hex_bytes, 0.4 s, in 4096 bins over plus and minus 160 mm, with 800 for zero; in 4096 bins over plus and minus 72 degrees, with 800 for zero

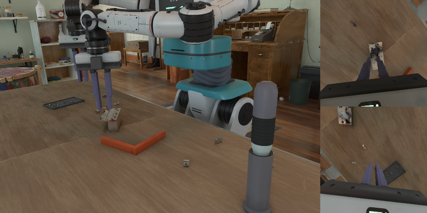R -310 200 1030, 0 100 0, -100 0 6, 13. L -188 247 814, 1 100 0, 100 -1 1, 23. Base. Camera 323, -1 30 95, 100 5 0

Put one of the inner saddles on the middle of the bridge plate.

800800800800800800E6B80F7EC822800800800FFF800800800
